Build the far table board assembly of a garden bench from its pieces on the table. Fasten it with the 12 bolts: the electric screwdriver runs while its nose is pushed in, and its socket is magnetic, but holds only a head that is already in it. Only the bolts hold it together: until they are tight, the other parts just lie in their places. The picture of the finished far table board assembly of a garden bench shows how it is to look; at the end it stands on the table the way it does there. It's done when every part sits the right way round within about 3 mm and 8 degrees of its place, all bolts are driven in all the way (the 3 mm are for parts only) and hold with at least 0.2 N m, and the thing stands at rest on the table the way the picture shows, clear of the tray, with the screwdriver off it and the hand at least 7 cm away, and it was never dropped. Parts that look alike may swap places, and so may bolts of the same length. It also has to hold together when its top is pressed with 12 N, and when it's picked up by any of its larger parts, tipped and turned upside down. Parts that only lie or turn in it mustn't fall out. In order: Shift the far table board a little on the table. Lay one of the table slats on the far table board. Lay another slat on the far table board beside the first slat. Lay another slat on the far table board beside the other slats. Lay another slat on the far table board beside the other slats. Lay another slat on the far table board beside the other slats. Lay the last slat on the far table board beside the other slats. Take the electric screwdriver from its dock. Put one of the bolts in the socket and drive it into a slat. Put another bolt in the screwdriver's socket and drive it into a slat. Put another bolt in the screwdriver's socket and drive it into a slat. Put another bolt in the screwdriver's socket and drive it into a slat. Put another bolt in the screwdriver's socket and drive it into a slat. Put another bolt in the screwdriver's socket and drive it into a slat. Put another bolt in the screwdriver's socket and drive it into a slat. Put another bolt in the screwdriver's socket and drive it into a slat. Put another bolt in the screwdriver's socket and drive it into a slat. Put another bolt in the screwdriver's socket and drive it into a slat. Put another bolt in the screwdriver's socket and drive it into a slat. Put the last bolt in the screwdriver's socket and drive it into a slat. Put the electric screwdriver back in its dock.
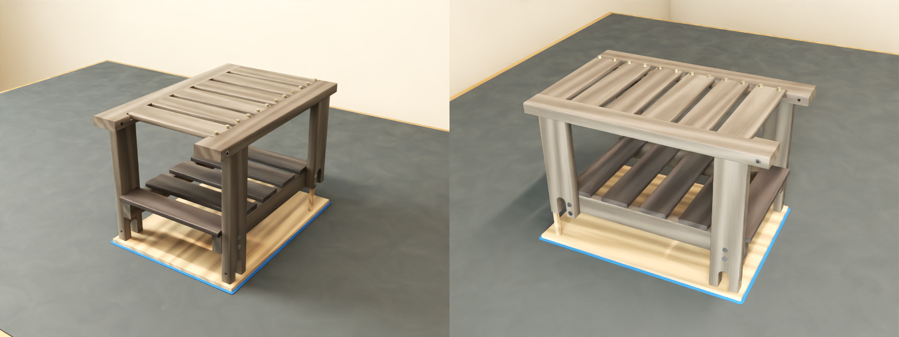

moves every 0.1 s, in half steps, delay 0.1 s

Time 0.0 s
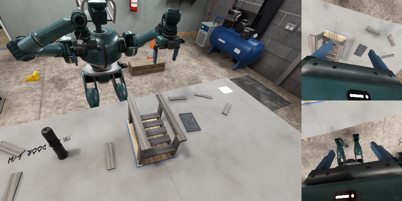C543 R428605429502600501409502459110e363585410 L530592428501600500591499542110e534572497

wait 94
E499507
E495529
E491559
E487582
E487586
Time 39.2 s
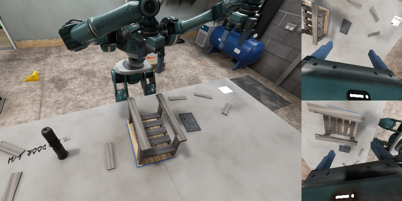C543 R508577382510599503441504581110e436556389 L599556409501600500591499542110e602536478

R508534432505594502500e512524492
R503536434505592502500
R498542436507590505500e511524494
R495542437504588506500
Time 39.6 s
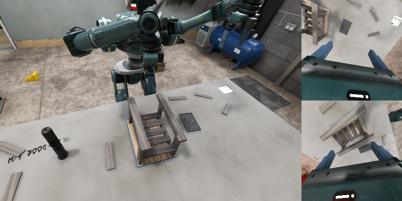C543 R509585367509600501509498600110e439560388 L599556409501600500591499541110e602536478

R493540442504584506500e511520496
R489538447502578505500
R486540452501572507500
R486536457501566507500e508520497
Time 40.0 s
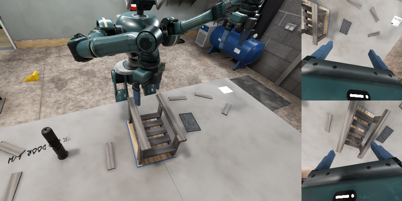C543 R507594354504600500566497575110e441565387 L599556409501600500591499541110e602537478

R486532463500558504500
R487528470498548504500
R487524475498538505500
R491518481500530504500
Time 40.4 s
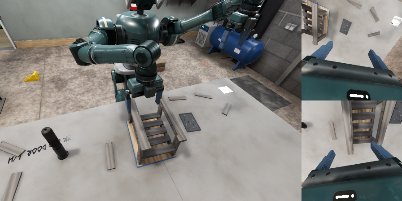C543 R503601347500600499591500542110e442568386 L599556409501600500591499542110e603536478

R494512489499520502500
R496506494499510502500
hold
hold
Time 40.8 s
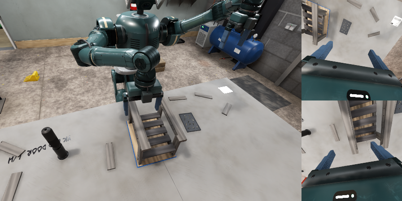C543 R502603344498600499596502529110e443569386 L599556409501600500591499541110e603536478

hold
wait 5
R500500500500500500460 L498500499500500500460
R500500500500500500460 L491506496500500500460
R500500500501500498460 L480514491500500500460e493492501
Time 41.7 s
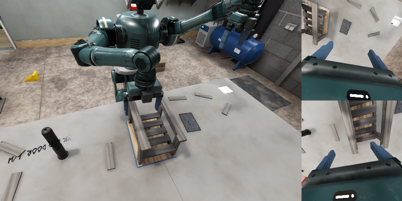C543 R502603344498600499595502530104e443569386 L598556409501600500591499542103e602536478

R500500500501500498462 L463528484500502500463
L449538477
L437546470500504500500
L428550466e484504471
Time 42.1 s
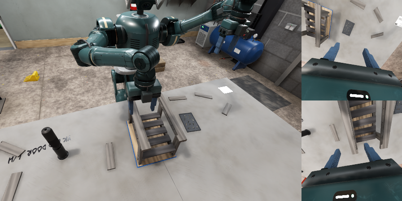C543 R502603344499600499595502530068e443569386 L589563405501600500591499540067e601536476

L423554466500504500500
L422554468500506500500
L424552469499506502500
L424550469499504502500
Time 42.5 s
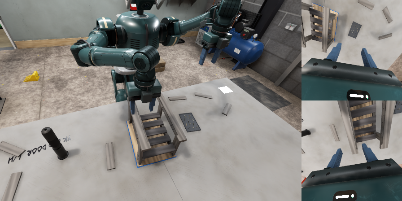C543 R502603344498600499595502530061e443569386 L572575397502600500593498537062e597538469

L426550469500504500500e470506460
L428554470500506500500
L426554469
L425554467499504502500
